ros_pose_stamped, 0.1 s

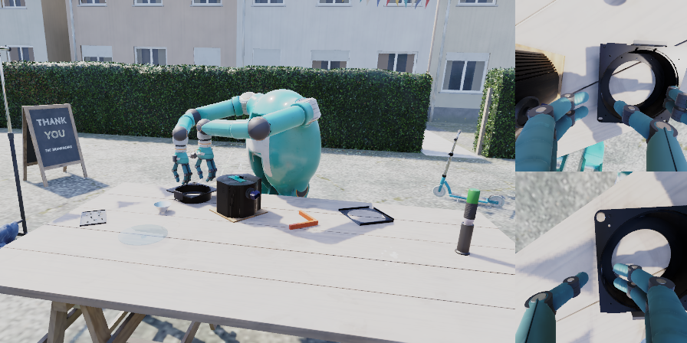R 480 -149 71, 0 0 -100, -29 96 0, 35, tips 0 -27 145, 12 26 147, -12 26 147. L 431 13 122, -1 0 -100, 28 -96 0, 36, tips 0 27 145, 12 -25 147, -12 -26 147. Base. Camera 1176 1453 587, -57 -78 -26, -81 58 3
right_pose: {position: {x: 0.4800, y: -0.1486, z: 0.0714}, orientation: {x: -0.146, y: 0.989, z: 0.000, w: 0.002}}
right_gripper: {position: 0.0355}
right_thumb: {thumb_x: 0.0000, thumb_y: -0.0267, thumb_z: 0.1451}
right_index: {index_x: 0.0115, index_y: 0.0258, index_z: 0.1466}
right_middle: {middle_x: -0.0115, middle_y: 0.0259, middle_z: 0.1468}
left_pose: {position: {x: 0.4306, y: 0.0126, z: 0.1219}, orientation: {x: 0.990, y: 0.142, z: -0.003, w: 0.001}}
left_gripper: {position: 0.0356}
left_thumb: {thumb_x: 0.0000, thumb_y: 0.0272, thumb_z: 0.1453}
left_index: {index_x: 0.0115, index_y: -0.0255, index_z: 0.1466}
left_middle: {middle_x: -0.0115, middle_y: -0.0257, middle_z: 0.1465}
base: {forward: 0.0000, left: 0.0000, turn_left: 0.000}

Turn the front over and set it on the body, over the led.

right_pose: {position: {x: 0.4800, y: -0.1487, z: 0.0715}, orientation: {x: -0.146, y: 0.989, z: 0.000, w: 0.002}}
right_gripper: {position: 0.0352}
right_thumb: {thumb_x: 0.0000, thumb_y: -0.0268, thumb_z: 0.1451}
right_middle: {middle_x: -0.0115, middle_y: 0.0263, middle_z: 0.1468}
left_pose: {position: {x: 0.4308, y: 0.0143, z: 0.0890}, orientation: {x: 0.990, y: 0.142, z: 0.001, w: 0.001}}
left_gripper: {position: 0.0361}
left_thumb: {thumb_x: 0.0000, thumb_y: 0.0274, thumb_z: 0.1453}
left_index: {index_x: 0.0115, index_y: -0.0258, index_z: 0.1466}
left_middle: {middle_x: -0.0115, middle_y: -0.0260, middle_z: 0.1466}
